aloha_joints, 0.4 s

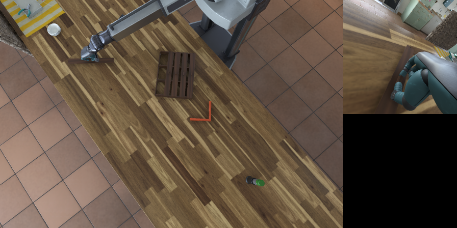R joints 14 76 302 -20 -44 34, 884 -243 19, 0 0 -100, 79 -61 0, 0, tips 18 33 104, 19 61 105, 7 32 70, -8 28 64, -17 31 57. Torso joints 663. Base. Camera 850 639 1434, -11 -17 -98, -79 62 -2
[0.249, 1.333, 0.302, -0.351, -0.761, 0.590, 0.00, 0.018, 0.033, 0.104, 0.019, 0.061, 0.105, 0.007, 0.032, 0.070, -0.008, 0.028, 0.064, -0.017, 0.031, 0.057, 0.663, 0.000, 0.000, 0.000]

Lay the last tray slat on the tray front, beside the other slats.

[0.249, 1.349, 0.300, -0.346, -0.775, 0.582, 0.00, 0.018, 0.036, 0.103, 0.019, 0.056, 0.102, 0.007, 0.032, 0.070, -0.008, 0.028, 0.063, -0.016, 0.031, 0.057, 0.663, 0.000, 0.000, 0.000]
